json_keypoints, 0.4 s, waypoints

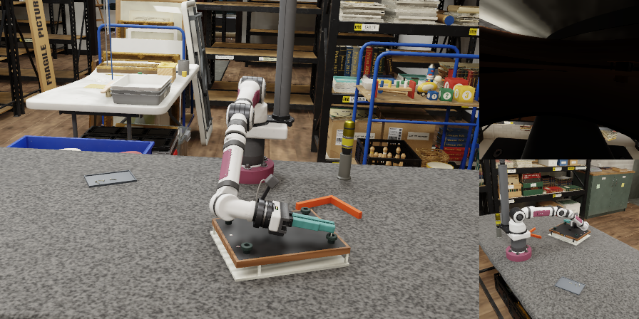R 535 200 87, 0 99 -16, -100 0 2, 6. Camera 1596 27 608, -94 -3 -33, -5 100 4
{"arm": {"points": [535.8, 81.6, 106.1, 548.4, 200.1, 87.1, 522.3, 200.1, 87.7]}}

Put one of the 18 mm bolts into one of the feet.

{"arm": {"points": [537.6, 82.4, 105.1, 547.0, 200.9, 85.6, 527.0, 200.9, 86.3]}}
